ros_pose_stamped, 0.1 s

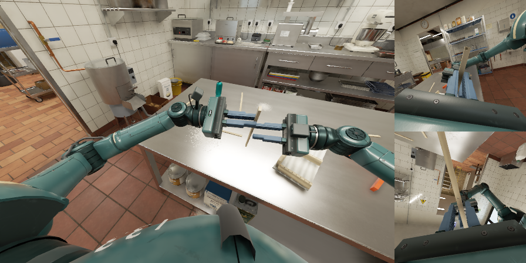R 439 -100 234, 10 99 -12, -88 3 -48, 24. L 408 -65 291, -12 -98 13, -88 4 -48, 10. Base. Head 12 42. Camera 111 17 501, 73 15 -67, 21 -98 0
right_pose: {position: {x: 0.4391, y: -0.1000, z: 0.2335}, orientation: {x: -0.623, y: 0.413, z: 0.307, w: 0.589}}
right_gripper: {position: 0.0243}
left_pose: {position: {x: 0.4083, y: -0.0647, z: 0.2914}, orientation: {x: 0.301, y: -0.588, z: 0.623, w: 0.420}}
left_gripper: {position: 0.0102}
base: {forward: 0.0000, left: 0.0000, turn_left: 0.000}
head: {pan: 0.208, tilt: 0.735}

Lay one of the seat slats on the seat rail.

right_pose: {position: {x: 0.4395, y: -0.0957, z: 0.2336}, orientation: {x: -0.623, y: 0.413, z: 0.308, w: 0.589}}
left_pose: {position: {x: 0.4084, y: -0.0648, z: 0.2910}, orientation: {x: 0.301, y: -0.588, z: 0.623, w: 0.420}}
left_gripper: {position: 0.0000}
head: {pan: 0.206, tilt: 0.735}
